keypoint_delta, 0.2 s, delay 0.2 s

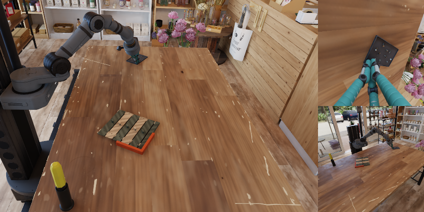R -107 780 1560, 17 84 51, -68 -27 68, 2. Base. Camera 802, 4 60 80, 100 -6 0

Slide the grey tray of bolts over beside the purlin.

R505505472496501499502504493 B500500500
